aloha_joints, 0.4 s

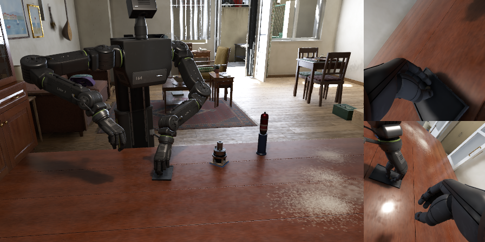R joints 72 85 -94 119 70 -35 12, 443 -322 152, 0 0 -100, 88 48 0, 16, tips 12 26 105, 20 53 106, 5 54 106, -8 34 55, -18 33 50. L joints 52 -2 -85 66 37 -48 26, 487 -166 16, -1 3 -100, -64 77 3, 7, tips 13 -30 105, 20 -50 106, 5 -49 105, -8 -34 55, -18 -33 50. Torso joints 747. Base. Camera 1358 -646 582, -78 53 -33, 56 83 -1
[0.913, -0.035, -1.484, 1.150, 0.647, -0.834, 0.461, 0.09, 0.013, -0.030, 0.105, 0.020, -0.050, 0.106, 0.005, -0.049, 0.105, -0.008, -0.034, 0.055, -0.018, -0.033, 0.050, 1.252, 1.486, -1.637, 2.069, 1.225, -0.608, 0.203, 0.19, 0.012, 0.026, 0.105, 0.020, 0.053, 0.106, 0.005, 0.054, 0.106, -0.008, 0.034, 0.055, -0.018, 0.033, 0.050, 0.747, 0.000, 0.000, 0.000]

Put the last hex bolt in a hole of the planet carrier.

[0.911, -0.036, -1.486, 1.144, 0.650, -0.834, 0.459, 0.00, 0.013, -0.031, 0.104, 0.020, -0.042, 0.105, 0.005, -0.047, 0.105, -0.008, -0.034, 0.056, -0.018, -0.033, 0.050, 1.252, 1.485, -1.637, 2.069, 1.226, -0.609, 0.202, 0.19, 0.012, 0.026, 0.105, 0.020, 0.053, 0.106, 0.005, 0.054, 0.106, -0.008, 0.034, 0.055, -0.018, 0.033, 0.050, 0.746, 0.000, 0.000, 0.000]
